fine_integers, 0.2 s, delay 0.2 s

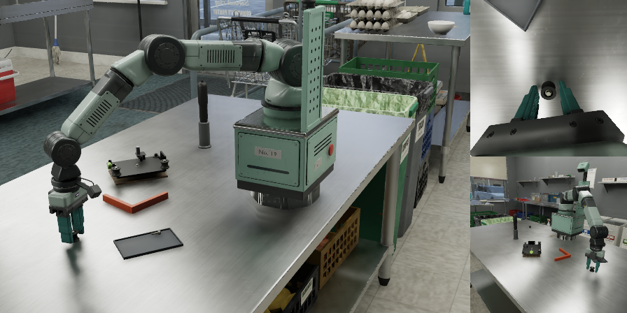R 364 480 18, 0 0 -100, -17 99 0, 40. Camera -629 1469 713, 44 -83 -35, -88 -47 -2
36369,48014,1848,-2623,31277,-63,4023

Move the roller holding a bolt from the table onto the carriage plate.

36368,48016,1836,-2625,31269,-57,3717
